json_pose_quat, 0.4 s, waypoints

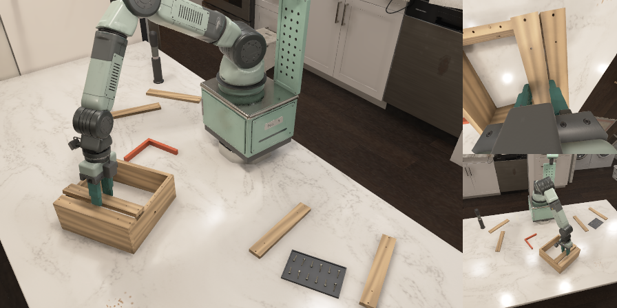R 543 48 117, 13 8 -99, 85 49 16, 37. Camera 762 914 913, -48 -62 -62, -79 61 0
{"arm": {"position": [0.543, 0.048, 0.117], "rotation": [0.039, 0.498, 0.864, 0.069], "gripper": 0.037}}

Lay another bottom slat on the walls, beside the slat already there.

{"arm": {"position": [0.543, 0.049, 0.115], "rotation": [0.038, 0.496, 0.865, 0.067], "gripper": 0.000}}
